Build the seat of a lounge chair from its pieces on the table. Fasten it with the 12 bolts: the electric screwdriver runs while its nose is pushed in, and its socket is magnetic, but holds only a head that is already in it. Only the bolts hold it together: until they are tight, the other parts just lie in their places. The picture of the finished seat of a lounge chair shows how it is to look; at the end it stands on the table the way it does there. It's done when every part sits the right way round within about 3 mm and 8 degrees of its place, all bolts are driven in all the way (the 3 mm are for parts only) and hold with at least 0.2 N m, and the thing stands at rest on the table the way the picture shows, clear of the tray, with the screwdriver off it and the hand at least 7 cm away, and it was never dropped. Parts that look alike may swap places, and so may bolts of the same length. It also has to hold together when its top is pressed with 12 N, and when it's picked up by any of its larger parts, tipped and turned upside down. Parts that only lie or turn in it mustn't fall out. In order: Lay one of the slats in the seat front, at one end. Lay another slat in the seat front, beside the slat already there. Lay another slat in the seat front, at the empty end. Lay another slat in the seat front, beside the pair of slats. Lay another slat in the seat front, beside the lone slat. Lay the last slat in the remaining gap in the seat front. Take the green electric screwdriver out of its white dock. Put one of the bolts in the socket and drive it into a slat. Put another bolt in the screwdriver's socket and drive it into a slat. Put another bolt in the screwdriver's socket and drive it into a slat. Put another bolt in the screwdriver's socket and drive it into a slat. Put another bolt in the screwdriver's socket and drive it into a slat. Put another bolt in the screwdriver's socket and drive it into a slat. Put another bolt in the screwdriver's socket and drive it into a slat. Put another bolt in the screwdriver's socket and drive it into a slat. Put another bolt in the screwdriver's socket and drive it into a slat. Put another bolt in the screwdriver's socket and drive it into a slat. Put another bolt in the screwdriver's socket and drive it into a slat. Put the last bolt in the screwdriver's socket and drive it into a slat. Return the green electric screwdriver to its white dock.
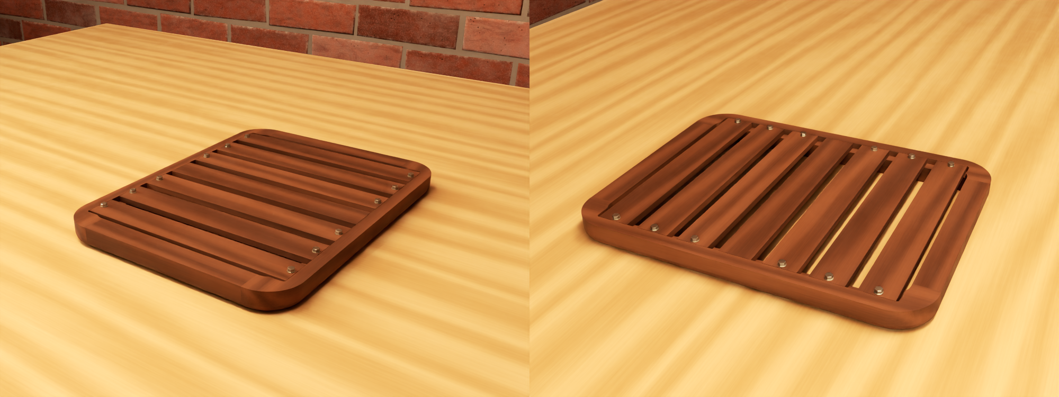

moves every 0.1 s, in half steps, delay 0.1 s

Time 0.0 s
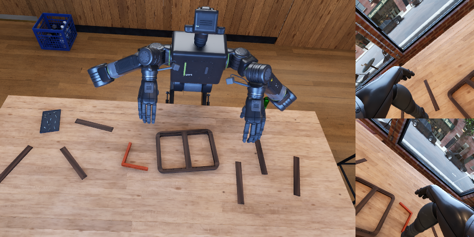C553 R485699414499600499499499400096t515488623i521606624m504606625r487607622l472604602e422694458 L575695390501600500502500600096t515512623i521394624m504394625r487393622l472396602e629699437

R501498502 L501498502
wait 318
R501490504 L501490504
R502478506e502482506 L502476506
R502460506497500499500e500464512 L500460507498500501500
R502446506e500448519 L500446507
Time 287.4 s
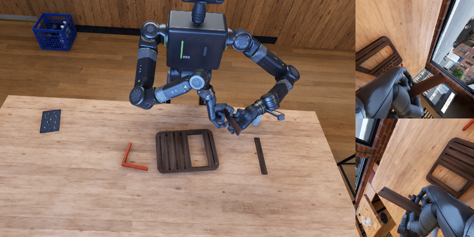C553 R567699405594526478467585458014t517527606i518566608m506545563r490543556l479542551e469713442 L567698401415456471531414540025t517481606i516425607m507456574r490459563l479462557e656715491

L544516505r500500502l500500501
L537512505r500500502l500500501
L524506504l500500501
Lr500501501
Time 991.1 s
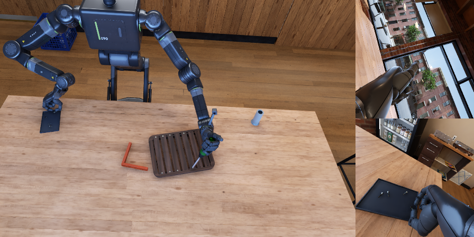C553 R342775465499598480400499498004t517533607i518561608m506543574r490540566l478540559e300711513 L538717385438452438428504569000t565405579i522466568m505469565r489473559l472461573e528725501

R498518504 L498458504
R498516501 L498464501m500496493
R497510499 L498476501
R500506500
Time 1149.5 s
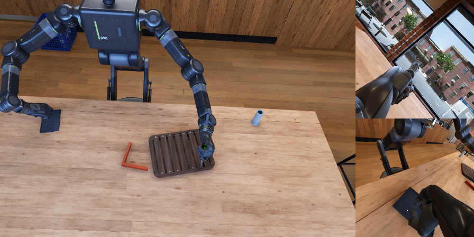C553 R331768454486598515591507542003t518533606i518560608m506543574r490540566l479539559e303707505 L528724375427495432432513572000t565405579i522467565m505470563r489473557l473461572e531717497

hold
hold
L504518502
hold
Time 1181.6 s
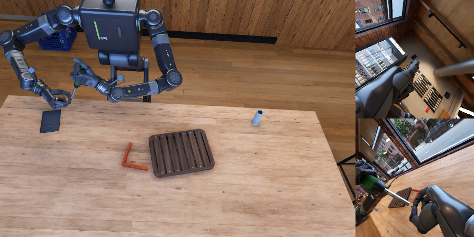C553 R385722446593529521520505402000t519541606i520553607m506545563r490543556l478542551e293704523 L401671458443464574558546567000t565405579i522467565m505470562r489473557l473461572e503720480

hold
R506492501
R507488500498500501500
R510488501
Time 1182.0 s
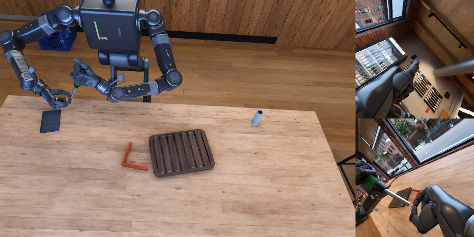C553 R385721446593530521520505402000t519541606i519553607m506545563r490543556l478542551e293703523 L401671458443464574558546567000t565405579i522467565m505470562r489473557l473461572e503720480

R508490502
R507490503503496501500
R504492502506492501500
R503494501507488500500t500504498
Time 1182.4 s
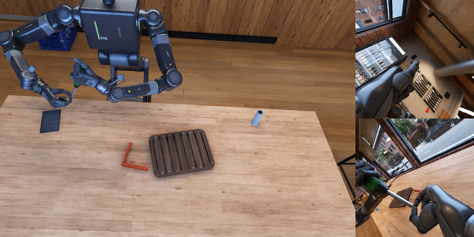C553 R386720446593530524523506403000t519541606i519553607m506545563r490543556l478542551e293703522 L401671458443464574558546567000t565405579i522467565m505470562r489473557l473461572e503720480

R503496501507486500500
R504496499507484500500
R504496499510482501500
R504496499510482501500
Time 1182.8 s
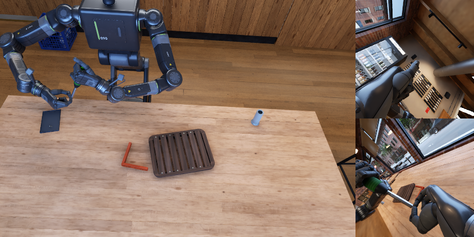C553 R386720446590528535533512406000t519541606i519553607m506545563r490543556l478542551e295705517 L401671458443464574558546567000t565405579i522467565m505470562r489473557l473461572e503719480

R506496501508484502500
R505496504503494501500
R502496506496506501500
R501494504490516499500
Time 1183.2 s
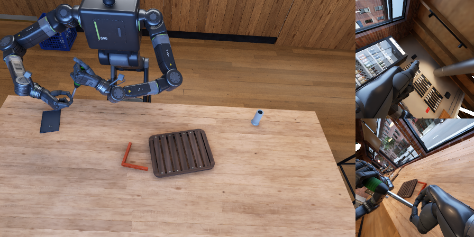C553 R386720446587527541538515409000t518541606i519554607m506545563r490543556l478542551e297705515 L401671458443464574558546567000t565405579i522467565m505470562r489473557l473461572e503719480

R499496503490516499500
R500498500
R498504501
R496510501503498501500
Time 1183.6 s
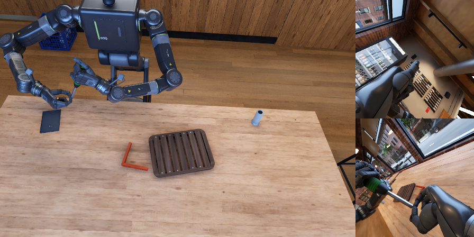C553 R386720446590528532531510405000t518541606i519553607m506545563r490543556l478542551e295705518 L401672458443464574558546567000t565405579i522467565m505470562r489473557l473461572e503720480

R493518500503494501500
R489522502
R489522502501498502500t499504497
R495512503t500505497i501496498
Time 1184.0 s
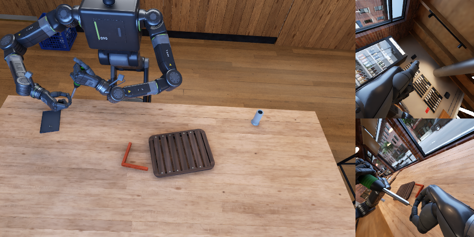C553 R384724446589528535533512406000t519542605i519552606m506545563r490543556l478542551e296706519 L401671458443464574558546567000t565405579i522467565m505470562r489473557l473461572e502720480

hold
R503496501
hold
R501496502
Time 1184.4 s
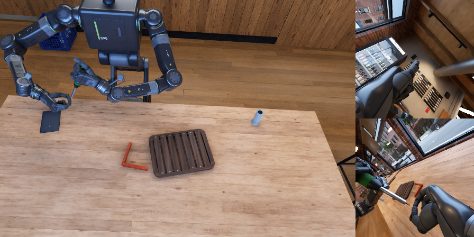C553 R384724446589528535533512406000t519542606i520552606m506545563r490543556l478542551e296706518 L401671458443464574558546567000t565405579i522467565m505470562r489473557l473461572e503720480

hold
hold
hold
hold
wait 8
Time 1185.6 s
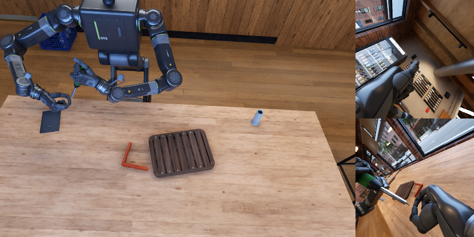C553 R384724446589528535533512406000t519542606i520552606m506545563r490543556l478542551e296706519 L401671458443464574558546567000t565405579i522467565m505470562r489473557l473461572e503720480

hold
hold
hold
hold
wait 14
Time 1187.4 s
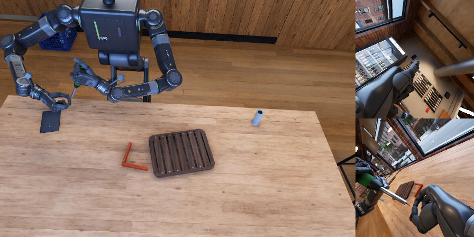C553 R384724446589528535533512406000t519542606i520552606m506545563r490543556l478542551e296706519 L401671458443464574558546567000t565405579i522467565m505470562r489473557l473461572e503720480

hold
hold
hold
hold
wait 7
